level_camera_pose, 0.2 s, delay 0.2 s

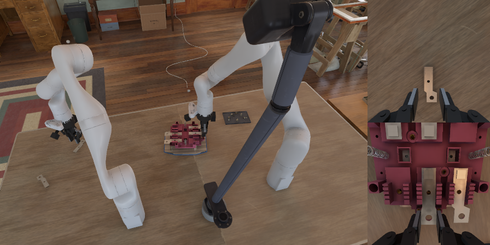R 90 902 831, 2 100 2, -1 -2 100, 23. L -566 912 795, -1 100 -3, -93 0 36, 34. Camera 989, -1 71 70, 100 1 0
R523725458502600502499498600023 L358728449499600497407500536034

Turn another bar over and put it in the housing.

R523726458501600500500500600018
